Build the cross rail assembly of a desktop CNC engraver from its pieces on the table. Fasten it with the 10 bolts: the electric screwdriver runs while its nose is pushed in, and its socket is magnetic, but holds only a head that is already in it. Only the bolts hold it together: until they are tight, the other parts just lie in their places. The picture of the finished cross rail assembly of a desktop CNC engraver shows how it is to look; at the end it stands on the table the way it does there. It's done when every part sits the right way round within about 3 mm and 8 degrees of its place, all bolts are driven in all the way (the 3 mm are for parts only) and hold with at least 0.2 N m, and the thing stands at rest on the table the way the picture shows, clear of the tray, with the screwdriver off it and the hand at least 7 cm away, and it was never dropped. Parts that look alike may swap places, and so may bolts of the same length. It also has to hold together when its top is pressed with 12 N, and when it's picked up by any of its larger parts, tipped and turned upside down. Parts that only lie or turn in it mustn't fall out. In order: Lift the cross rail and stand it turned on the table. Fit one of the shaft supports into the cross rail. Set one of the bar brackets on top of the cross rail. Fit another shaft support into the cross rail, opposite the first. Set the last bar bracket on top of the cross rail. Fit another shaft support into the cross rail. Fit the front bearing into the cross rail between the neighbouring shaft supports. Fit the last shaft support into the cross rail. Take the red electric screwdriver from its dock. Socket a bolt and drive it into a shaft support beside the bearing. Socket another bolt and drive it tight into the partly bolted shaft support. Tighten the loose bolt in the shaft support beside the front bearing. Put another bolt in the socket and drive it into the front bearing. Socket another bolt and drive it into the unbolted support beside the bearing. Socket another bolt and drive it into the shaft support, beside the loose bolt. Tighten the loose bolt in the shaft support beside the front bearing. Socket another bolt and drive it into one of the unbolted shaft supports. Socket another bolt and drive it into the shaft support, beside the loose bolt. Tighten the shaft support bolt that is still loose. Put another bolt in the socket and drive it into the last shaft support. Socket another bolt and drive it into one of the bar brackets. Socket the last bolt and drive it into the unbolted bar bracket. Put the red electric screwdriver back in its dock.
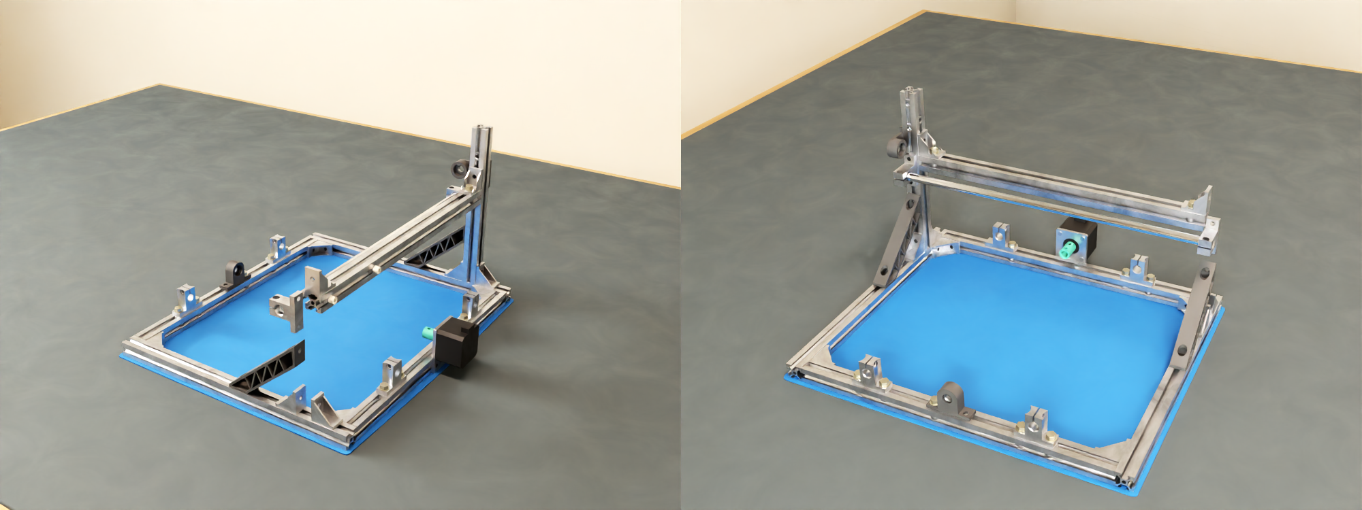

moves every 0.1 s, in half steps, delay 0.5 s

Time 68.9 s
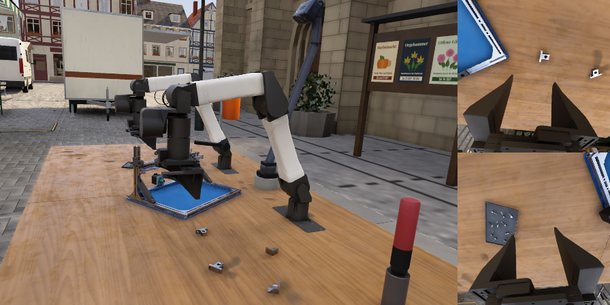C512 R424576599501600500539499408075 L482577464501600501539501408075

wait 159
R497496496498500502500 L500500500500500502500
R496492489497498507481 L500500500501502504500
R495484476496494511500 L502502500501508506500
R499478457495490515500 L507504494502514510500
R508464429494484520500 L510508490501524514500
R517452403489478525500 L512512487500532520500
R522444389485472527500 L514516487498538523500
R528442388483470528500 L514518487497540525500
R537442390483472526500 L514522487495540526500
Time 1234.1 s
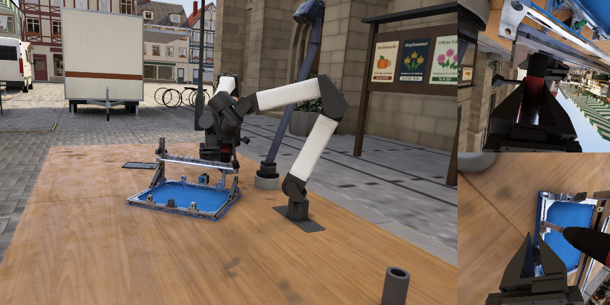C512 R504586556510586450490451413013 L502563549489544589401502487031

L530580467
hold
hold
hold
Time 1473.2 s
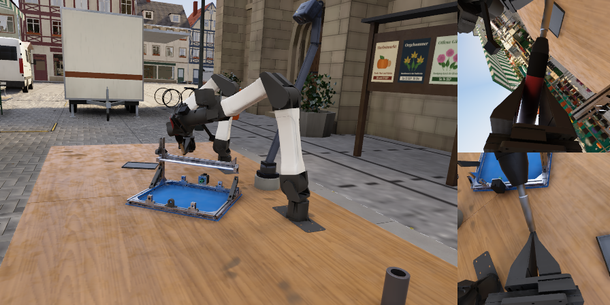C512 R457583607505573431401514508002 L450552582419524553473566430031

R497490495
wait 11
R497492495494500501514 L499448516
R497496496498500500511 L497432513516502517500
R499498496500500500500 L492418510518500521500
R499500496 L489416508
hold
hold
hold
hold
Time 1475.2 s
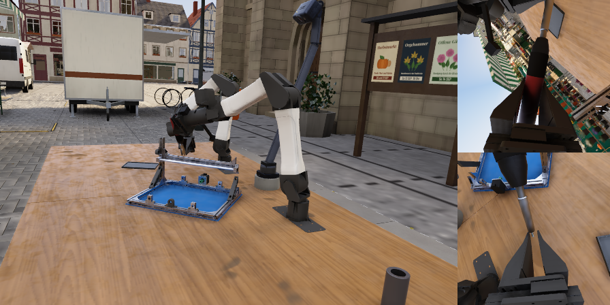C512 R457583607505573431401514508013 L450552582419524553473566430031

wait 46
L491410508519500523500
R498500498 L490400502
L491392498
L494384491
L496372482517502525500
L499360476514502528500
R497500496 L512360471510504529500
R495500497500498502500 L526368468504506528500
R492498491502496508500 L543370463498508529500
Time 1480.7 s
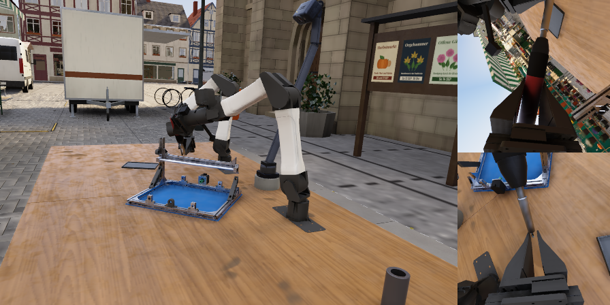C512 R456583607505573432401514508013 L450552581419525553474566429031

R487496486503492514500 L556370454492510530500
R483494479504486522500 L569370447486510531500
R481490469504480528500 L580378441484512530500
R480486461503476534500 L587390437481512528500
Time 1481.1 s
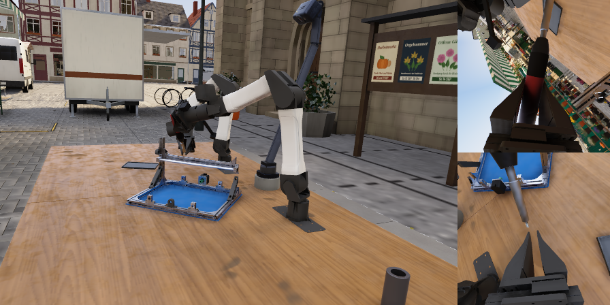C512 R456583606505573432401514508013 L452547576419525553472563427031

R480482453503472536500 L594396432481514528500
R481480449501472536500 L596404430482514530500
R485476448499472537500 L601412433482516530500
R489474445497472535500 L600422431482514530500
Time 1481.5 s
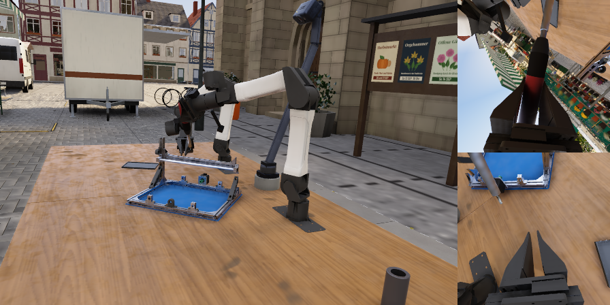C512 R456583604504574433400508502013 L462536568420527554463550422031

R492472442497470535500 L602432428481514528500
R496468438495470536500 L600442431483516528500
R499466435493470536500 L597450433483516526500
R505464434491470537500 L583460448489514525500
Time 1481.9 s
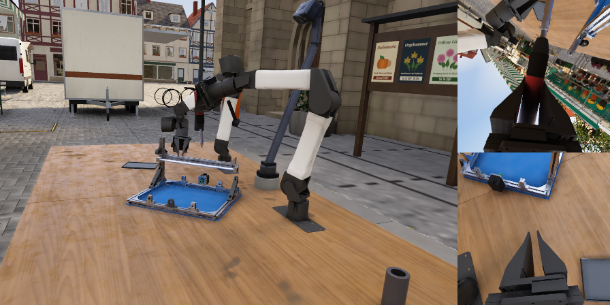C512 R453581596501575434402489486013 L478528556423531556454532418031

R506462431489470537500 L566470464492512522500
R512458430487470535500 L539476482500508520500
R517454431486470533500 L514478491506502521500
R525452432484470534500 L500480498
